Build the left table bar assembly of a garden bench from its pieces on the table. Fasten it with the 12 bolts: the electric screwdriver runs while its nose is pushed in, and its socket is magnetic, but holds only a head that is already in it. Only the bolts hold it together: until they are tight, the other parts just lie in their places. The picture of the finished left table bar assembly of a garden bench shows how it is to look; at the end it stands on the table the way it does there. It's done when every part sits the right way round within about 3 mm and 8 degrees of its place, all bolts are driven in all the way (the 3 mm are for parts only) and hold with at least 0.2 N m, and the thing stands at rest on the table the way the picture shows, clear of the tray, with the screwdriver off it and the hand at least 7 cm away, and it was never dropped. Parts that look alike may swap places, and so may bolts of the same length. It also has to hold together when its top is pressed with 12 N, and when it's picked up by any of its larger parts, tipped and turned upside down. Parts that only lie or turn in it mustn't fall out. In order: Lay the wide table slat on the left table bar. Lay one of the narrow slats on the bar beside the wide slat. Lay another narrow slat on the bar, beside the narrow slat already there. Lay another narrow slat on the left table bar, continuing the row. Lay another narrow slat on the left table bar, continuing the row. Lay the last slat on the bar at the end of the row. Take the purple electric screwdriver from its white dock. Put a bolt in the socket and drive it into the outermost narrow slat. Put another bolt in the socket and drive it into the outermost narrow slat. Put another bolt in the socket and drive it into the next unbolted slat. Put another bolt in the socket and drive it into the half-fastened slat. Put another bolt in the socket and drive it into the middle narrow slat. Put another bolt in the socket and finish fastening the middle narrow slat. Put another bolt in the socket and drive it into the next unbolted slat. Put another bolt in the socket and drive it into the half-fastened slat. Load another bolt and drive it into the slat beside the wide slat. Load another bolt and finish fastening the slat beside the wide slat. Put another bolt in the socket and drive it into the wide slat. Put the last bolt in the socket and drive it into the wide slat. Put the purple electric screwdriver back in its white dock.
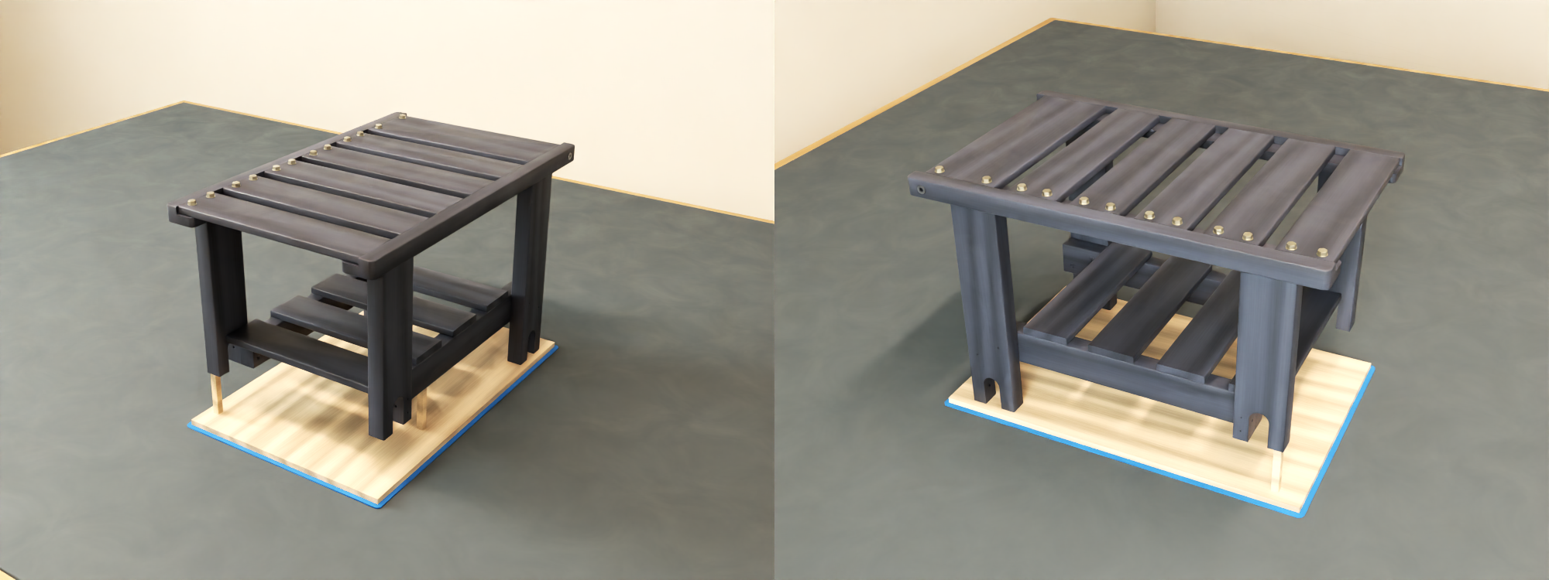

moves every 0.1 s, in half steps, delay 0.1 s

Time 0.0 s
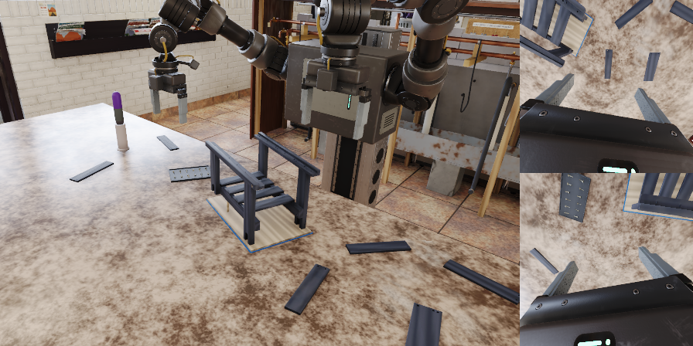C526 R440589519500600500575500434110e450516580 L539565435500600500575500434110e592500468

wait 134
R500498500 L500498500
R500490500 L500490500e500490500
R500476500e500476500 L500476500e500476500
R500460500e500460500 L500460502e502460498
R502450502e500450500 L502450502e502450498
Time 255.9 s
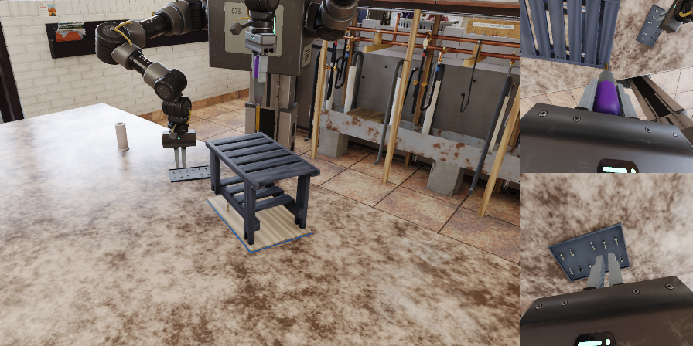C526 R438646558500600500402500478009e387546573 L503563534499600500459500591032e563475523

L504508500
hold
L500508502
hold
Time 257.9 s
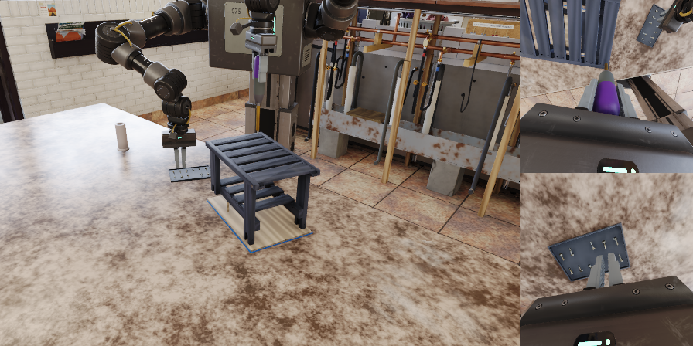C526 R438646558500600500402500478009e387546573 L503563535499600500459500591033e563475523

L500500500
L500492500
L500490500
L500492498
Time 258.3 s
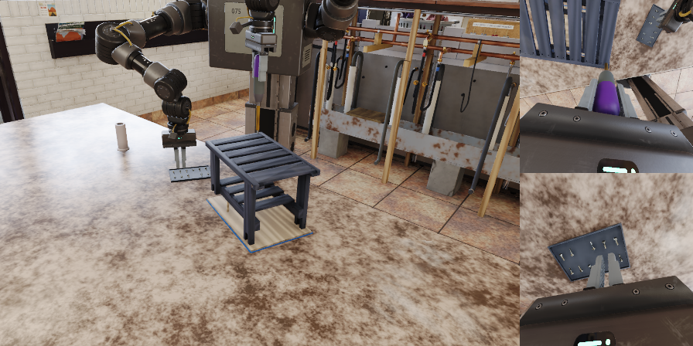C526 R438646558500600500402500478009e387547573 L503562535499600500459500591033e563474523

hold
L500494500
hold
hold
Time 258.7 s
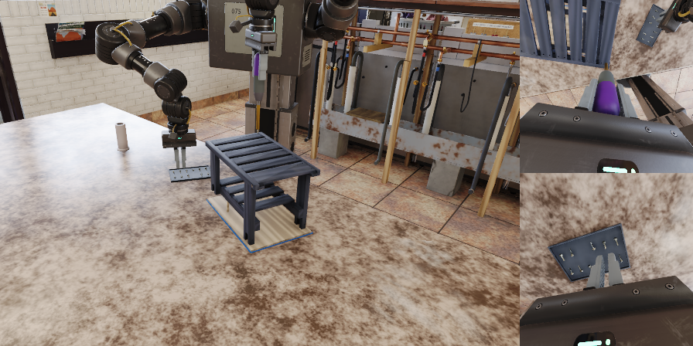C526 R438646558500600500402500478009e387546573 L503562534499600500459500591033e563474523

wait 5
L504498504
L508500508
L508500508
L504500506
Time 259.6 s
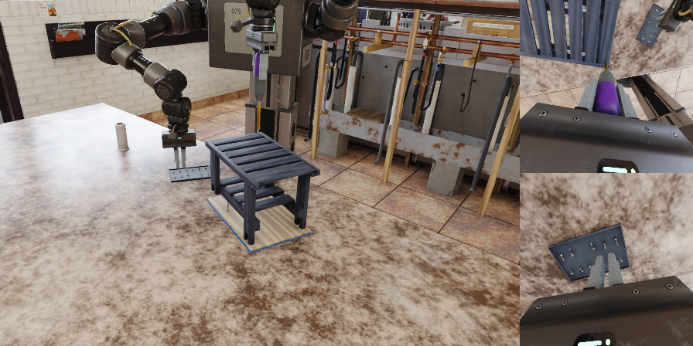C526 R438646558500600500402500478009e387546573 L504562535499600500459500591033e564474523

hold
L500500502
L500502502
hold
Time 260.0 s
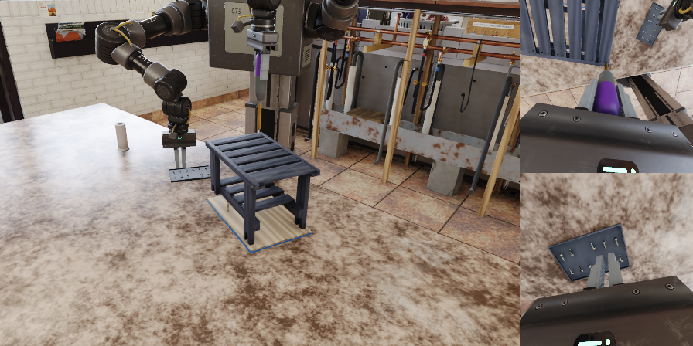C526 R438646558500600500402500478009e387546573 L504562536499600500459500591033e564474523

L500500500
L500500500
L500502500
L500506500
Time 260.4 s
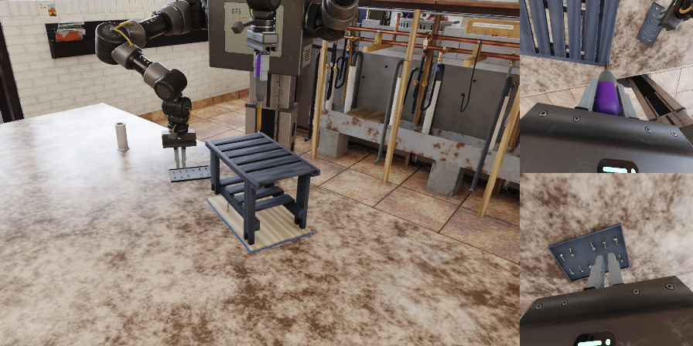C526 R438646558500600500402500478009e387546573 L504562536499600500459500591033e563474523

L500508500
L502510500
hold
L500508498
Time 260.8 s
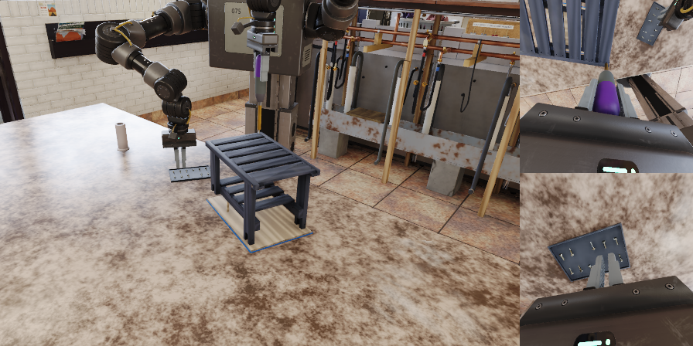C526 R438646558500600500402500478009e387546573 L505563536499600500459500591033e563475523

hold
hold
hold
hold
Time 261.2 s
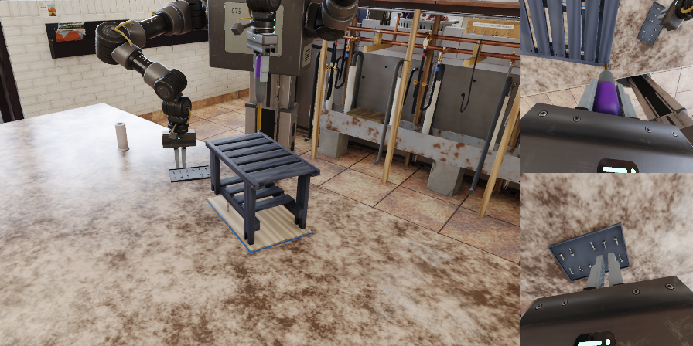C526 R438646558500600500402500478009e387546573 L504563536499600500459500591033e563475523

hold
hold
hold
hold
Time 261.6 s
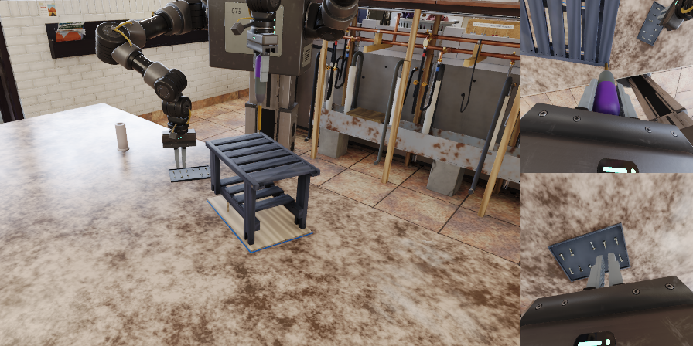C526 R438646558500600500402500478009e387546573 L504563536499600500459500591033e563475523

L498506498
hold
L500506496
hold
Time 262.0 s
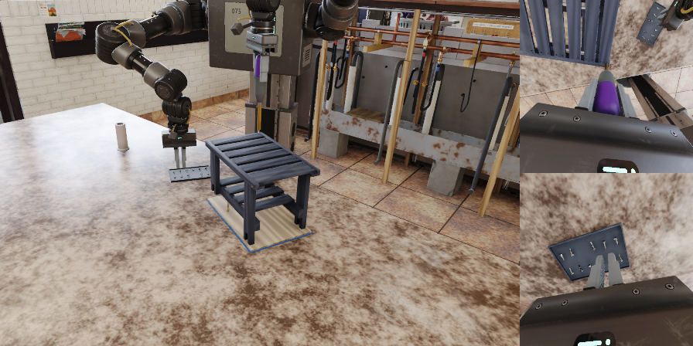C526 R438646558500600500402500478009e387546573 L504563536499600500459500591033e563475523

L502506498
L504506502
L504506504
L502506504
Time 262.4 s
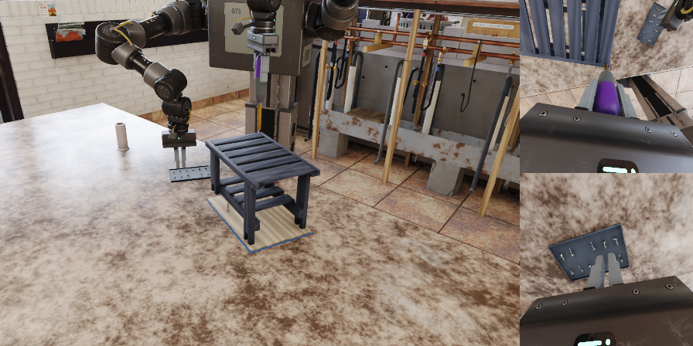C526 R438646558500600500402500478009e387546573 L505563536499600500459500591033e564475523

hold
L496508502
L496508500
L496506498
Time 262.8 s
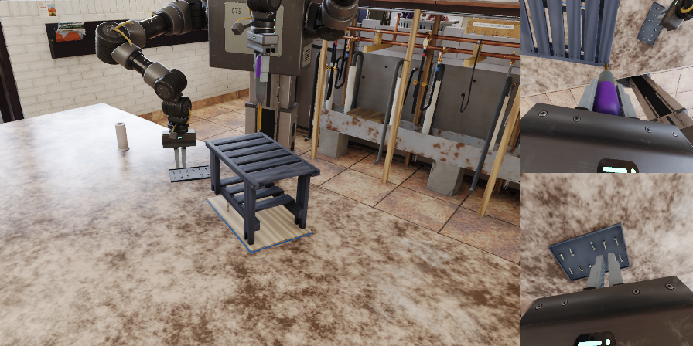C526 R438646558500600500402500478009e387546573 L504563536499600500459500591033e563475523

L498506496
hold
L504508498
hold
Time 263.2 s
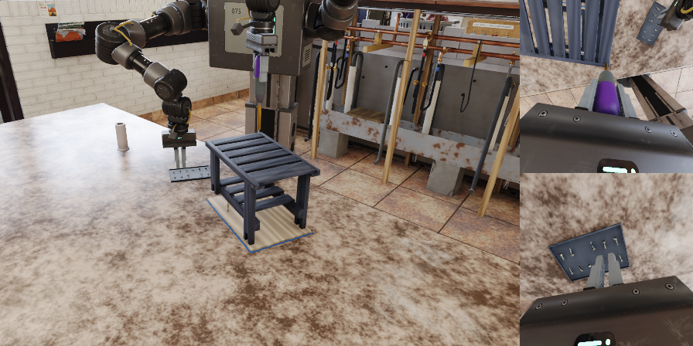C526 R438646558500600500402500478009e387546573 L504563536499600500459500591033e563475523

hold
hold
hold
hold
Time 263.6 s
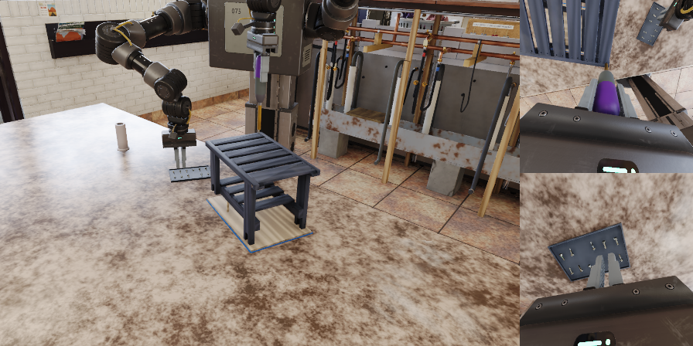C526 R438646558500600500402500478009e387546573 L504563536499600500459500591033e563475523

hold
L502506500
L500498500
L500490502
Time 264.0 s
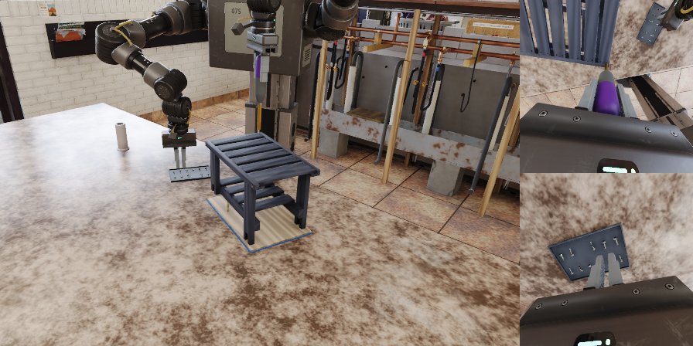C526 R438646558500600500402500478009e387546573 L504563536499600500459500591033e563475523

L500490502
L500494500
L500494500
L500494500
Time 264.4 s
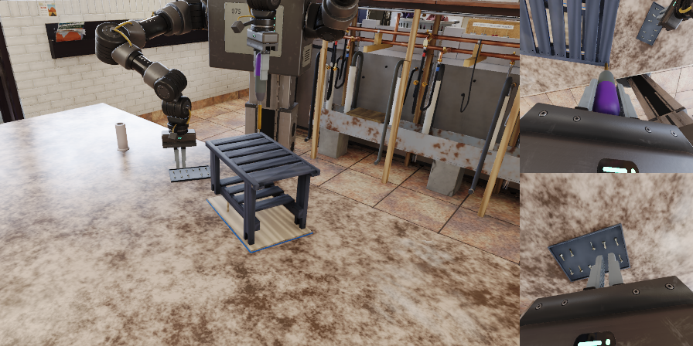C526 R438646558500600500402500478009e387546573 L504562536499600500459500591033e564474523

hold
hold
L500498500
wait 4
L500498498
L500498494
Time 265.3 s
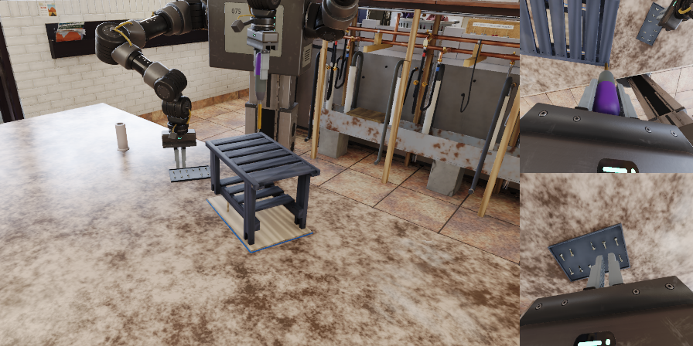C526 R438646558500600500402500478009e387546573 L504562535499600500459500591033e564474523

L500500494
hold
L502502500
hold
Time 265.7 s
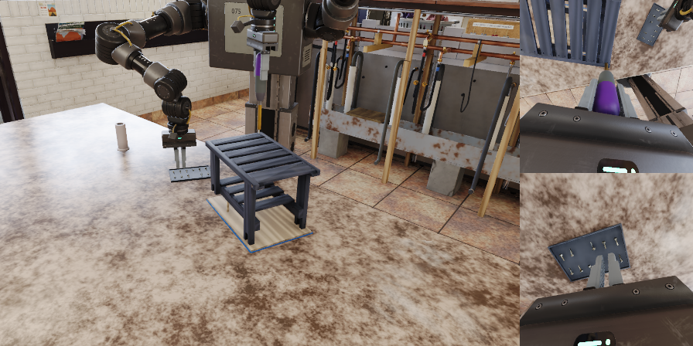C526 R438646558500600500402500478009e387546573 L504562534499600500459500591033e564474523

L500500502
L500500502
hold
L500502500
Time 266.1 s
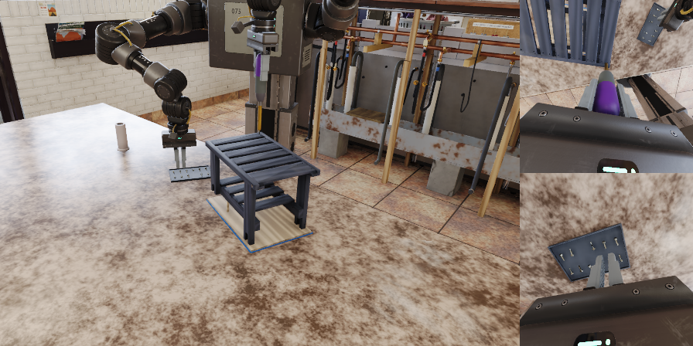C526 R438646558500600500402500478009e387546573 L505563535499600500459500591033e564475523

L500502500
L500504500
L500506500
L500508500e496500502
L500510500
hold
